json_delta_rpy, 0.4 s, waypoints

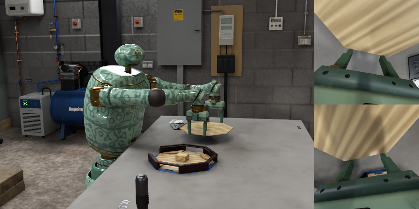R 538 47 831, 0 -3 -100, 100 2 -1, 75. L 531 347 832, 0 3 -100, -100 -2 0, 75. Base. Camera 1276 -1767 1373, -47 86 -19, 88 47 -2

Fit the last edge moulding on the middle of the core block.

{"right": {"position": {"x": -3.3, "y": 7.1, "z": 1.6}, "rotation": {"roll": 1.9, "pitch": 0.2, "yaw": -0.3}}, "left": {"position": {"x": -1.1, "y": -10.8, "z": 0.8}, "rotation": {"roll": -1.8, "pitch": 0.1, "yaw": -0.3}}, "base": {"forward": 2.8, "left": -94.1, "turn_left": 0.0}}
